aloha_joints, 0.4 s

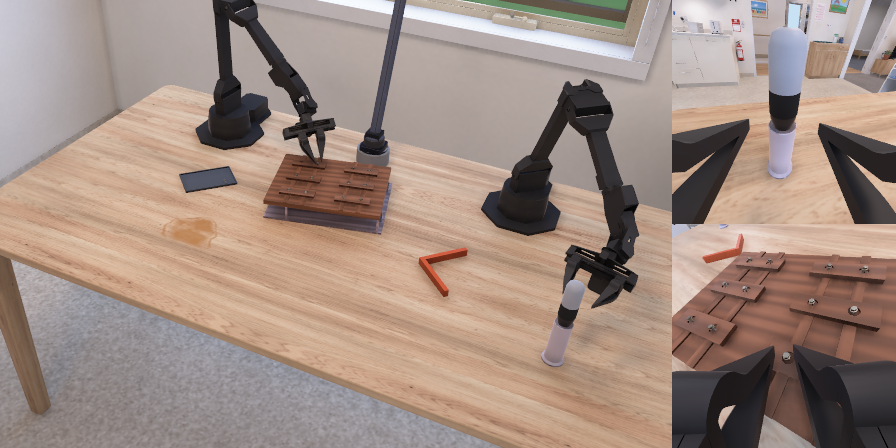R joints 84 -2 137 -86 27 121, 190 -97 80, 51 55 -66, 66 -74 -12, 17. L joints -42 18 113 97 55 52, 525 666 141, 92 -27 -29, -28 -96 0, 62. Camera 1721 614 1085, -74 -31 -59, -42 91 4
[-0.735, 0.307, 1.973, 1.698, 0.967, 0.906, 0.94, 1.468, -0.026, 2.395, -1.506, 0.466, 2.111, 0.26]

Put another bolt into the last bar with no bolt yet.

[-0.735, 0.307, 1.973, 1.698, 0.967, 0.906, 0.94, 1.466, -0.025, 2.394, -1.498, 0.471, 2.106, 0.17]
